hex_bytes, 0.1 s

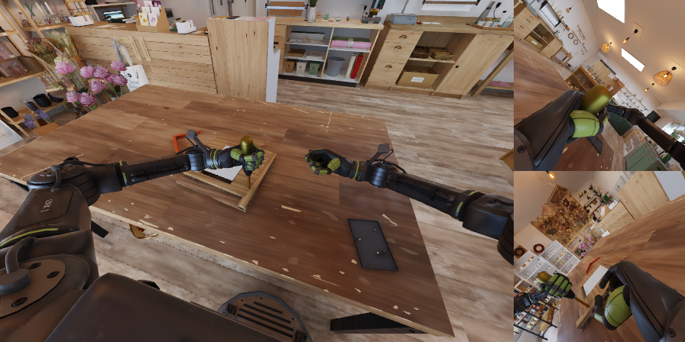R 164 400 402, -96 12 -25, -25 -1 97, 5, tips 17 33 106, 18 62 108, 6 44 74, -10 40 66, -21 39 60. L 15 334 339, 69 -6 -72, -70 17 -69, 0, tips 36 -65 102, 20 -35 72, 6 -34 72, -9 -29 69, -20 -28 67. Base. Head 17 47. Camera 534, 0 73 68, 100 0 0

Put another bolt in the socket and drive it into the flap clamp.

800800800800800800F2E800800800800800800800800800800800800800800800800800800800800800FEB800800800800800800800800800800800800800800800800800800800800
